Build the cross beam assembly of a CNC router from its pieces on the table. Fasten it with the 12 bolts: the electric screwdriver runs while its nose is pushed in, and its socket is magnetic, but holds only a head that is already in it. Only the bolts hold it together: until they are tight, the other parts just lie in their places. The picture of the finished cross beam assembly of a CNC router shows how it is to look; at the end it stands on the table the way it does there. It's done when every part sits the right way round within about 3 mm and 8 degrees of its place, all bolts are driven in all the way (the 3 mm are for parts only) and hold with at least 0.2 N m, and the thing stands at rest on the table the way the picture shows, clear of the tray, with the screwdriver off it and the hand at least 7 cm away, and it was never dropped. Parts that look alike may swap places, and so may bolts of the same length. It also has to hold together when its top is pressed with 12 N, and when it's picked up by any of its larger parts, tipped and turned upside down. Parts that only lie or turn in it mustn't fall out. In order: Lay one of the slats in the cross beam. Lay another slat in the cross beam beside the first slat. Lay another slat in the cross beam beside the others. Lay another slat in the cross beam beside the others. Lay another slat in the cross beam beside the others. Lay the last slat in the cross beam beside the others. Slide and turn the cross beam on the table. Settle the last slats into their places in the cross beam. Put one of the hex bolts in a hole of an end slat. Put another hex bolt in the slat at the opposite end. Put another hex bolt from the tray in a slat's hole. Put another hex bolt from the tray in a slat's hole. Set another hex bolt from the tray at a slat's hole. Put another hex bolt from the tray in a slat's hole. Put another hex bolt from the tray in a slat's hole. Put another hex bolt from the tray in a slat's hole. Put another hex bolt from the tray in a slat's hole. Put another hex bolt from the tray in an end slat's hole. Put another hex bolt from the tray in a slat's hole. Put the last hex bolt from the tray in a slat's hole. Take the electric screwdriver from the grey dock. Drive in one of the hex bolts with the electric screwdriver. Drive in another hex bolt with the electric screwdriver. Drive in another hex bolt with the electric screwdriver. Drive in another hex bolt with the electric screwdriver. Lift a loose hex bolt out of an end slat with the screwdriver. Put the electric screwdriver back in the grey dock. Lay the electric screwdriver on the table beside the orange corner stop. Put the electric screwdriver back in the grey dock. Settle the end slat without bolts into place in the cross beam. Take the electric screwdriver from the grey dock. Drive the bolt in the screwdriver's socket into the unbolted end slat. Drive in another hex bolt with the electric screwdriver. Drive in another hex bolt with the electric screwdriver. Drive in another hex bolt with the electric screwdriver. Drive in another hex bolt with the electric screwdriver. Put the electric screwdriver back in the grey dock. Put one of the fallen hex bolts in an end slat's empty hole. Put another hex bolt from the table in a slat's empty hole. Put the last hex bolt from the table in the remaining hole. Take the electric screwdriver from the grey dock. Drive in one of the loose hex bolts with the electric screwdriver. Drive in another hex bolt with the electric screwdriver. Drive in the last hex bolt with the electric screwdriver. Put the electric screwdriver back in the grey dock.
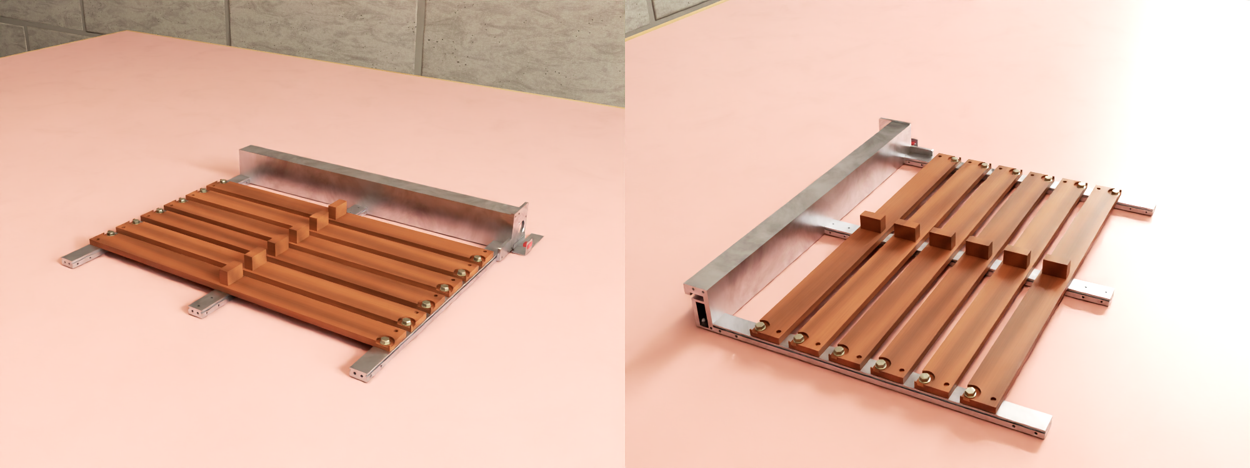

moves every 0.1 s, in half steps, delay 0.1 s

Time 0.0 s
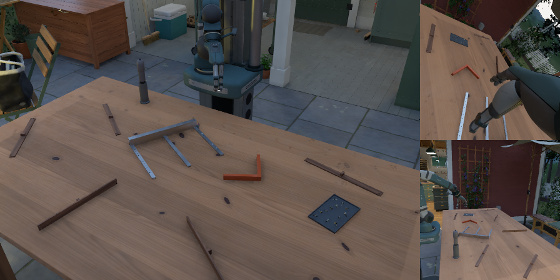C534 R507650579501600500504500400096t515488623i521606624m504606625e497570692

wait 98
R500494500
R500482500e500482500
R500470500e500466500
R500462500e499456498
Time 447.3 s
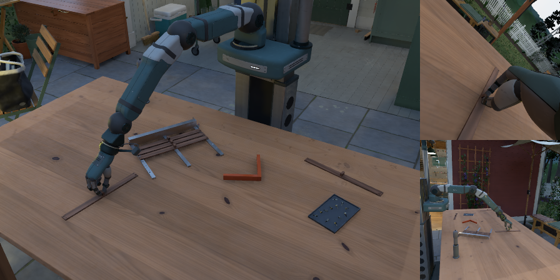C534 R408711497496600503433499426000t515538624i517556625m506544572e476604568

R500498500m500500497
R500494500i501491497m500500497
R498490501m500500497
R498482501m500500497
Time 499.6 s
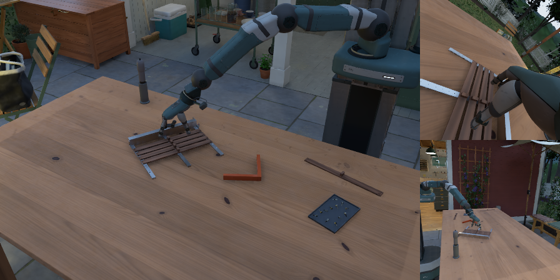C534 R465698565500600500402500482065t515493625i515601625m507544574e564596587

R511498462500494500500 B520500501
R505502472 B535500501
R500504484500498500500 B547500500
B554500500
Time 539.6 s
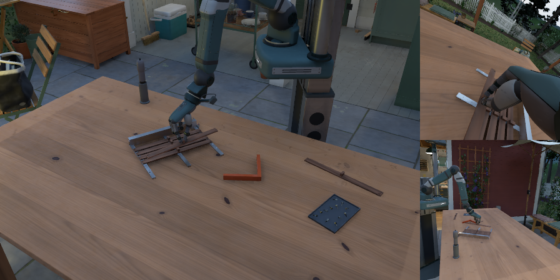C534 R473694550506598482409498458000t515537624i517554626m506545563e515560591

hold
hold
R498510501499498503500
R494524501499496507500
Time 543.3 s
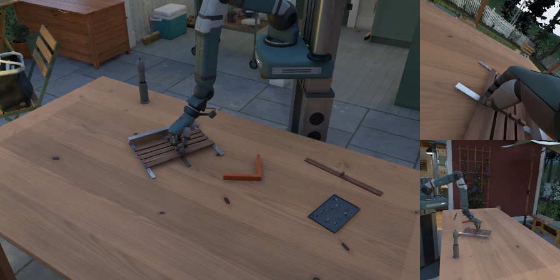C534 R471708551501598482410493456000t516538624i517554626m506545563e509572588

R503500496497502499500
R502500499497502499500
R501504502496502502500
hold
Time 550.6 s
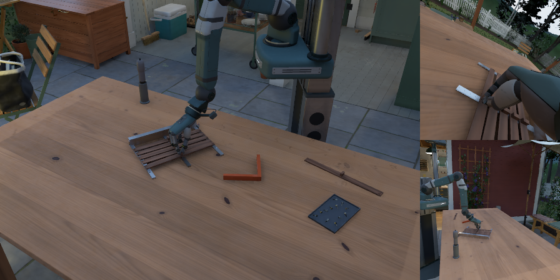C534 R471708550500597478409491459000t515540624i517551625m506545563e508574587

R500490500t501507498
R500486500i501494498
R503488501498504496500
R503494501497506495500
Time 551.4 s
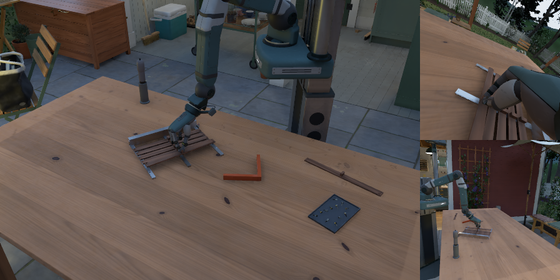C534 R471705550502597476407493463000t514539624i517551625m506545563e509571588

hold
hold
hold
hold
hold
hold
hold
Rt502507498
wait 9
R498500501497502499500
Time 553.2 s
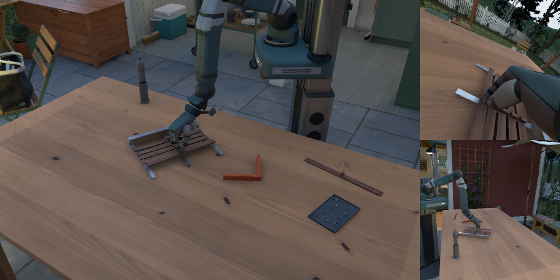C534 R471705550502597476407493463000t515539624i517551625m506545563e509571588

R498500501497504499500
R498502501496504497500
R499502503498504496500
R499500503498504496500
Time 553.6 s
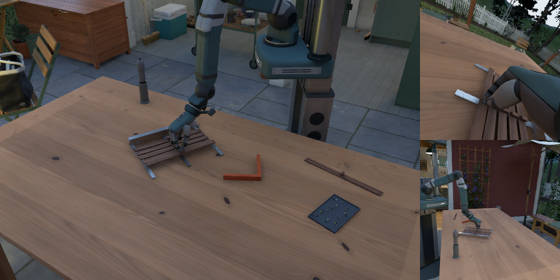C534 R471706550503597474406494465000t515539624i517551625m506545563e509571588

R498500501497504499500
hold
Rt501506498
hold
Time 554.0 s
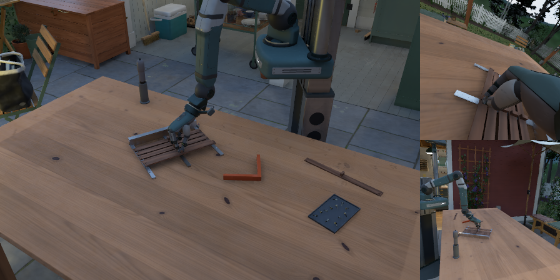C534 R471706551503596473406494467000t515539624i517551625m506545563e509572588

hold
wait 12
Rt502506498
hold
hold
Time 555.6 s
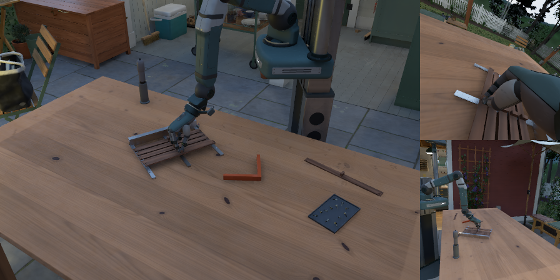C534 R471706551503596473406494467000t515539624i517551625m506545563e509572588

R503504501
R503508501
R502508499
R500506500
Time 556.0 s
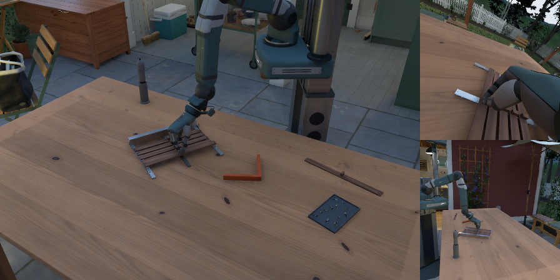C534 R471707551503596473406494467000t515539624i517551625m506545563e508573588

R500504500
R500504500
hold
hold
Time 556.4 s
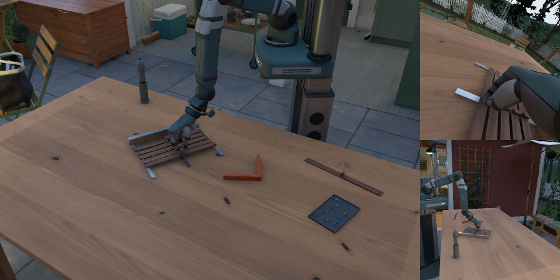C534 R471708551503596473406494467000t515539624i517551625m506545563e508573588

hold
R499500503
R499502503t501506498
R500504500499500503500
R500504500497500504500
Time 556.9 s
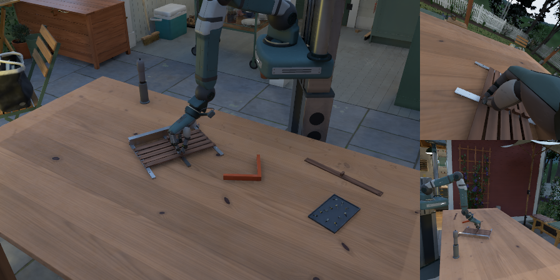C534 R471708551503596473406494467000t515539624i517551625m506545563e508574588

R501504502
hold
hold
hold
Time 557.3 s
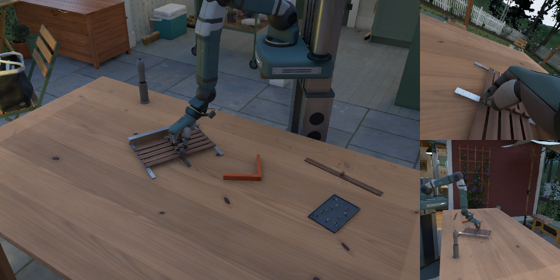C534 R471709551502596472406492467000t515539624i517551625m506545563e508574588

hold
hold
hold
hold
Ri501493497
hold
hold
Ri501493498
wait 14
R501500502499500503500
R502496504497500504500
Ri501492497
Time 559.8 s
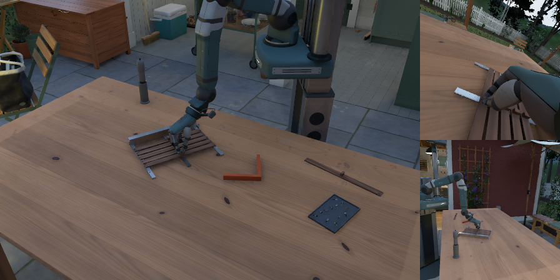C534 R471708551501596471406491467000t515539624i517551625m506545563e508575588

R503498501498500501500t500505499
R504500498
R504500498500498500500
R502500499502498499500
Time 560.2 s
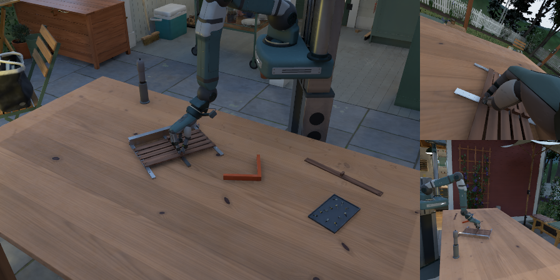C534 R471708551500595470406490468000t514540624i517551625m506545563e508575587

R500502500504500498500t501505498
R500504500503500496500
R500504500
hold
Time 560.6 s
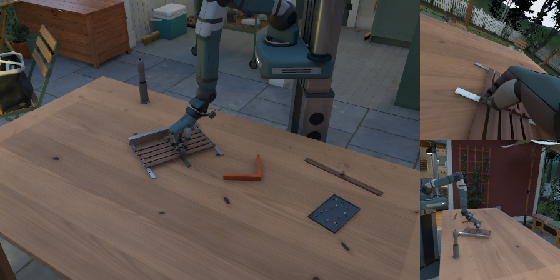C534 R471709551501596472406491467000t514540624i517551625m506545563e508575587

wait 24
Rt500502499i501496498
Rt500501500i500499500
Rt500498500i500502500
R500502500t500495500i499504500
Rt500488501i499512499m500499503
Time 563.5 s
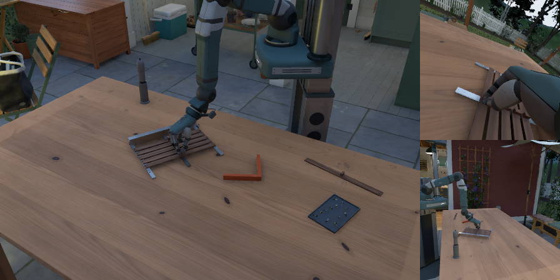C534 R471709551501596472406492467000t515539624i516553626m506545563e508575587

Rt500483501i498519499m500499507
Rt500485501i499514499m500498507
Rt500492500i499507499m500500506
Rt500495500m500500505
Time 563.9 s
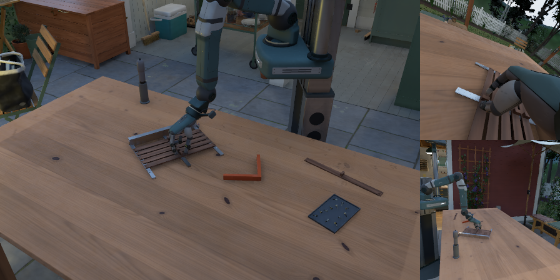C534 R471709551501596472406492467014t515527624i515568625m506543569e508574587

Ri500499500
hold
Rt500497501
R500496500
R500488500
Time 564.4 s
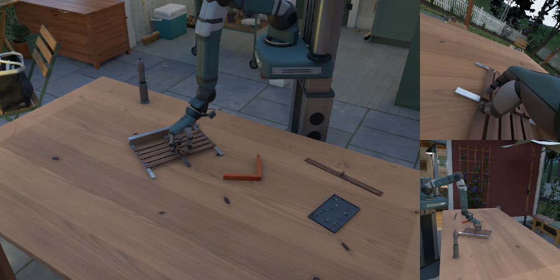C534 R471709551502596472406492467016t515524624i515568625m507543574e508575587

R505480504t500501501
R512476514t500504500
R519478522
R528488530500502500500
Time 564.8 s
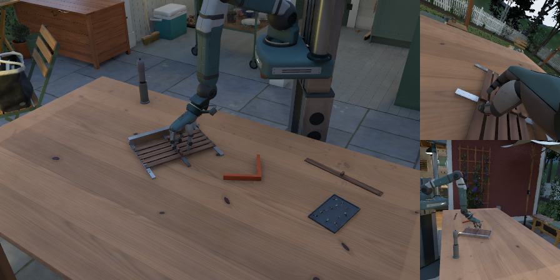C534 R472705552501596472406492467017t515524625i515568625m507543574e509571588

R527494529
R520496521
R511498512
R505498504
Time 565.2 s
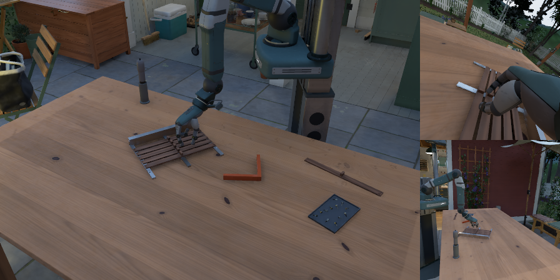C534 R478703558501596472406492468015t515526624i515568625m507543574e510568590

hold
R500500500
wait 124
R500494500
R500476500502498499500
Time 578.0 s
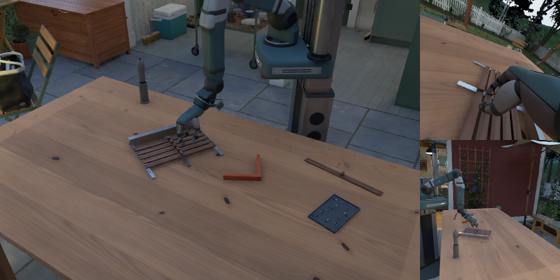C534 R478703558501596472406492468015t515526624i515568625m507543574e510568590

R504458495504494503500
R521448480506486503500
R538452461509476504500
R549470448510470506500
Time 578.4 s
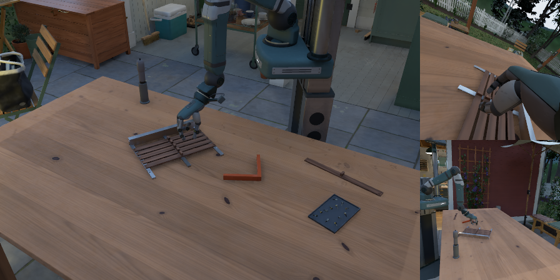C534 R480695556501597474408491463015t515526624i515568625m507543574e514560591

R556490445511466508500
R557498446511466508500
R557498449511466508500
R559500454511466508500
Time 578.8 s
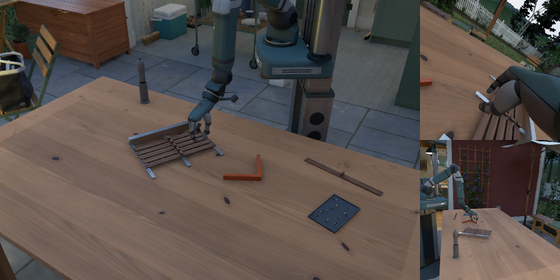C534 R491691546501599483420490441015t515526624i515568625m507543574e523556586

R561500458511466508500
R562500460509466509500
R562500460510466510500
R561500462510466510500
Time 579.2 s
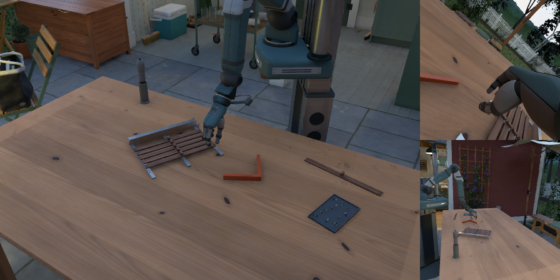C534 R503691537497600491438491422015t515526624i515568625m507543574e530555581

R562500464510466510500
R564500468510466510500
R565500469507466510500
R570500469507466510500
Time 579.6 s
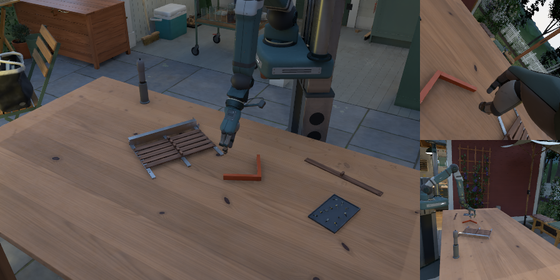C534 R516691530490599498462494408015t515526624i515568625m507543574e538554577

R573502472507466510500
R577500474506466511500
R581498477506466511500
R586500479505466509500
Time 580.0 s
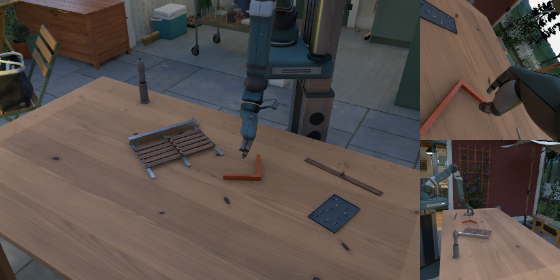C534 R531692524482598500487497401015t515526624i515568625m507543574e547554573

R592502480504468507500
R589506484502472504500
R578512490500480500500
R554526494499488498500
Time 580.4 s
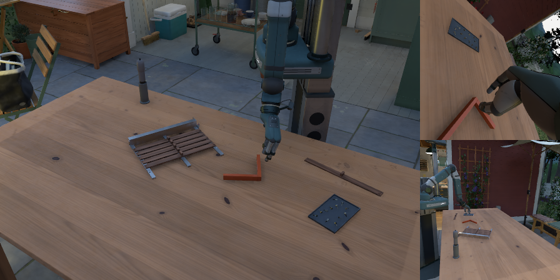C534 R549692520477597497511500401015t515526624i515568625m507543574e558554570

R530536497499494498500
R515526499
hold
hold
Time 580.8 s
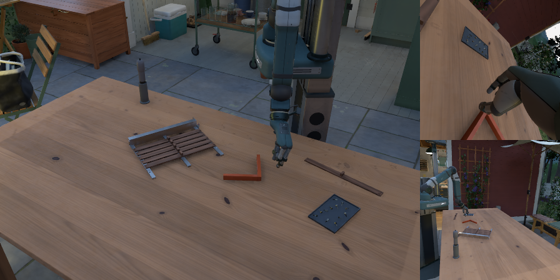C534 R556698519477597496517500401015t515526624i515568625m507543574e562559565

hold
hold
B500500501
R504500500500498500500 B501500508
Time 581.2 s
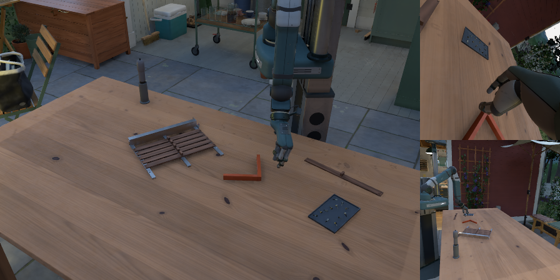C534 R557698519478597496517500401015t515526624i515568625m507543574e562559565

R514500497500496500500 B504500520
R530500493500492500500 B506500534
R542500493500490500500 B508500546
R546498496500488500500 B510501557
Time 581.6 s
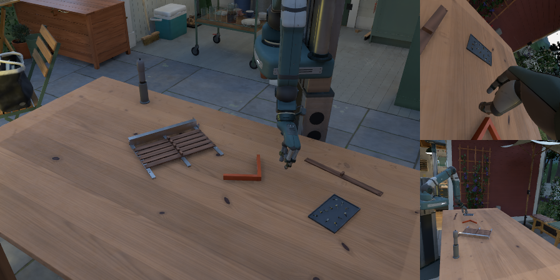C534 R565698517478597494526500403015t515526624i515568625m507543574e566559564

R542498498500490500500 B512501565
R537500501500492500500 B513501570
R529500503500494500500 B513501573
R521500505500496500500 B513501575
